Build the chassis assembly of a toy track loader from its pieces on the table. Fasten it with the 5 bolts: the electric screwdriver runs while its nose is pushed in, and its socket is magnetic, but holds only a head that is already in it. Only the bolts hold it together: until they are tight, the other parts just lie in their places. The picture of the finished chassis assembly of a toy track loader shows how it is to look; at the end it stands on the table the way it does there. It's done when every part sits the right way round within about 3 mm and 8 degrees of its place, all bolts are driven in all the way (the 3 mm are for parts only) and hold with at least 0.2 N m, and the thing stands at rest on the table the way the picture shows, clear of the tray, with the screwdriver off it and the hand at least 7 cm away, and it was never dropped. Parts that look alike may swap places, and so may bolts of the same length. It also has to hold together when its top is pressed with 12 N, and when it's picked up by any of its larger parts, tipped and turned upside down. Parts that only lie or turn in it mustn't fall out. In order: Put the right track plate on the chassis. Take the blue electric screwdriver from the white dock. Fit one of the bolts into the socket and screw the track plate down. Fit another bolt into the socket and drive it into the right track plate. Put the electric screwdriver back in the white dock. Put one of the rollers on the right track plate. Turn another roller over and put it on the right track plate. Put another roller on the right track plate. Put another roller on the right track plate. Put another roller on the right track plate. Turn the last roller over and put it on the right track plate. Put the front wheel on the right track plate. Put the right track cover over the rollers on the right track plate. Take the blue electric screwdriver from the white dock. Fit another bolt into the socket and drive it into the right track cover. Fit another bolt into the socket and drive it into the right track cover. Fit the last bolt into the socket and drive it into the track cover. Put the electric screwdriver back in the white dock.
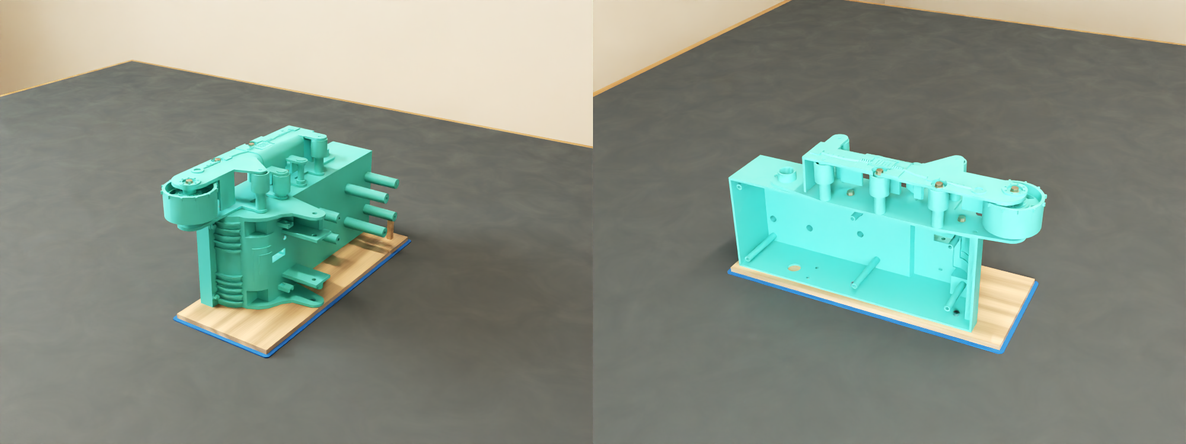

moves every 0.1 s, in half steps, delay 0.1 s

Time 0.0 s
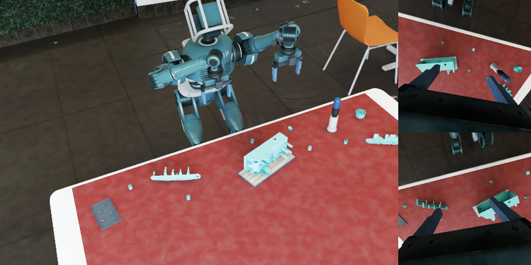C542 R505786618501600498592500538110e439763635 L585775637500600500593499538110e598752703

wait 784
R500494500 L500494500
R500482500e500482500 L500482500e500482500
R500468500e498466499 L500468500e502466501
R500456500e498454499 L500456500e504454501
R500450500e498448499 L500450500e502448501
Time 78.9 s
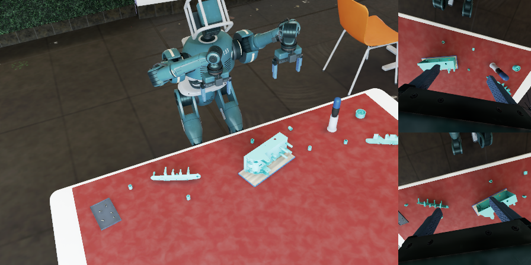C542 R505780618501600498592500538110e439757635 L585768637500600500593499538110e598746703

R500440500e500440500 L500440500e502438501
R500434500e499434497 L500434500e502432501
R500430500e498428495 L500430500e507426498
R500430500e496426492 L498430499e513424498
R500432500e494426487 L498432499e520422498
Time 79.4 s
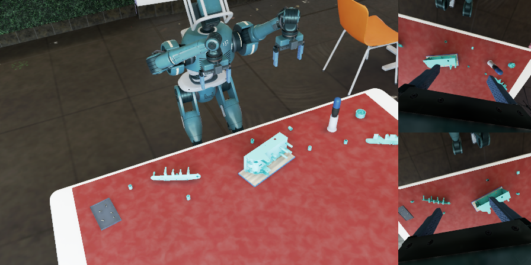C542 R505764618501600498592500538110e440744636 L585753638500600500593500538110e596734703

R500438500e493430483 L499438497e524422498
R502446501e492436480 L501446496e530428498
R503456499e491446478 L501454496e535436497
R503468499e489458475 L501466498e535448497
R500484500e489472477 L501482498e535462497
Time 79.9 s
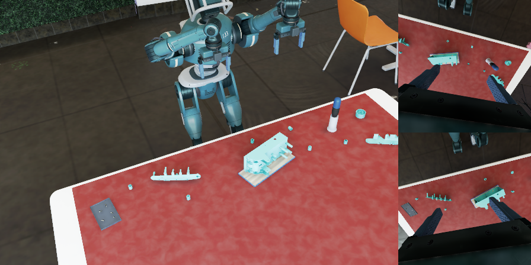C542 R505749618501600498592500538110e440728637 L585738638500600499593500538110e594717703

Re490486480 Le528478497
hold
R501500498
hold
hold
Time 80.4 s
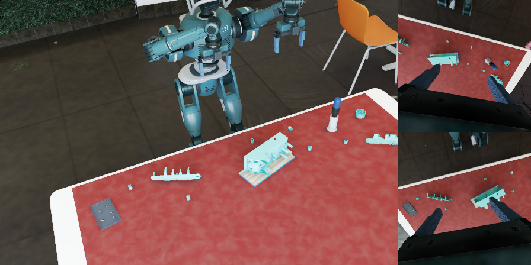C542 R505749618501600498592500538110e439726635 L585737637500600500593499538110e598715703

hold
hold
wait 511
B503497500
B509492500
B515485500
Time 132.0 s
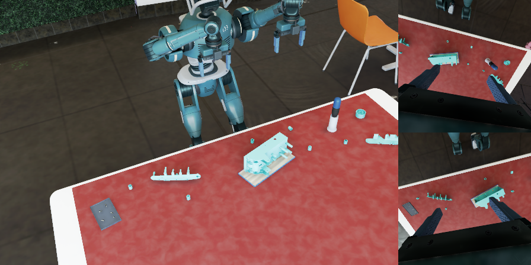C542 R505748617501600497592500538110e439726635 L585737637500600500593500538110e597715702

B521480500
B526475499
B530471499
B534467500
B536465500
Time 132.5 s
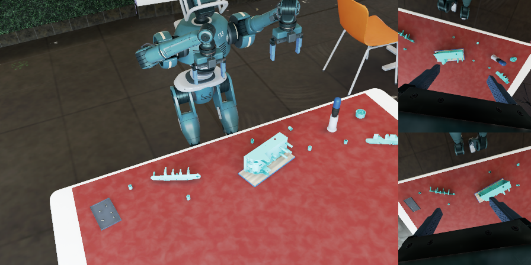C542 R497748598501600497592500538110e431726615 L577737618500600500593500538110e589715683

B538464499
B539463499
B539463500
B537464500
B535467499
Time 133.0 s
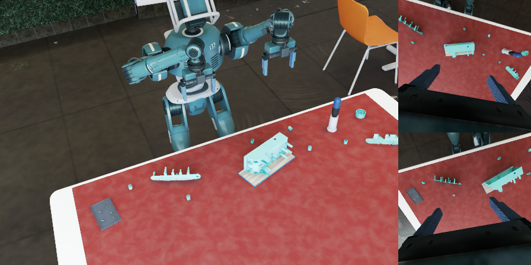C542 R487748574501600498592500538110e422726594 L567737594500600500593499538110e580715662

B532470499
B528473500
B524477500
B519482500
B513488499
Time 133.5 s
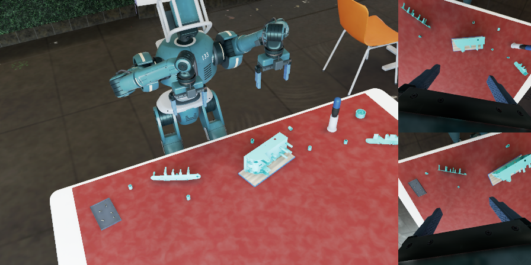C542 R478748555501600498593500538110e413726574 L558737574501600501593499537110e572715641

B507493500
hold
hold
hold
L500500500
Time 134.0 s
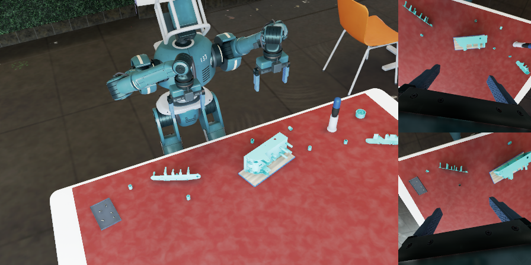C542 R477748552501600498593500538110e411726569 L557737571500600500593499537110e570715636

hold
hold
hold
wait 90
R496506499500502500500 L496506501
R488516498500508500500e479494506 L489514501497500503489
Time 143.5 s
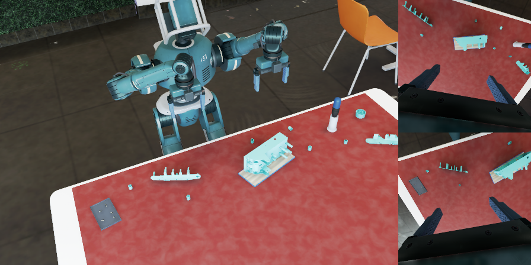C542 R477749551501600498593500537110e411726569 L557738571500600500593499537110e570715636

R472534495500516500500e456488512 L476532502496502507500e521506518
R454554493500526500500e435488518 L465550505492502510480
R440572490500534500500e423504516 L451568507490504511500
R433582486501538498500 L442580508489504515486
R431586485501540498500 L437588511488504517500
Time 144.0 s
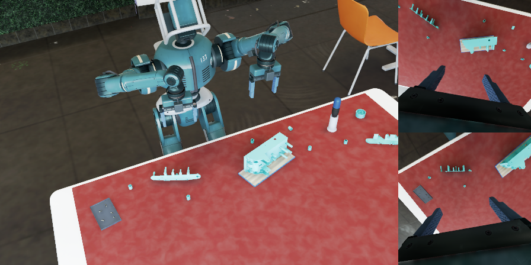C542 R467761549500600497598500517110e399725572 L548750572493600494593508535084e576718640

R431590485500542500500 L437590511485504518486
R430588487500542500500e434538514 L435588510486504516500
R430588487500542500500 L435586510486504516486
R427586486500542500500 L435588510486504516500e523536508
R427586486500540500500 L437588511486504516487
